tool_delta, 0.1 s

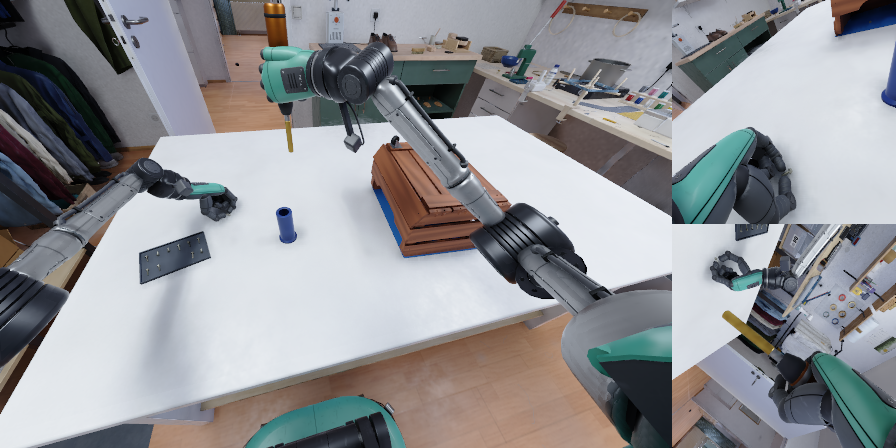R -99 139 510, -24 13 96, -95 15 -26, 0, tips 35 63 103, 20 37 68, 6 36 68, -9 32 64, -22 30 61. L -301 488 466, 20 97 -10, -48 1 -88, 0, tips 18 -36 106, 18 -58 108, 6 -43 75, -10 -40 66, -21 -39 60. Base. Head -14 37. Camera 1243, 3 74 68, 100 -4 0

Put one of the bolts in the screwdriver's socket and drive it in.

R499500500500501500500t499501499i500509487m499511491r499511488l499511486 L500501501500500500500t500497501i500504500m500500500r500500500l500500499 B500500500
